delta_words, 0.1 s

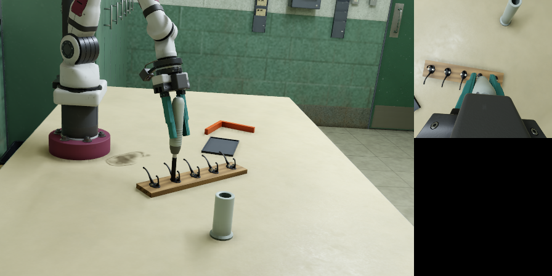R -39 349 1118, 24 94 -25, -72 -1 -70, 30. Camera 1252, 2 31 95, 100 -8 0

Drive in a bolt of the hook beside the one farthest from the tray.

R down 2 tipaway 0 close 30
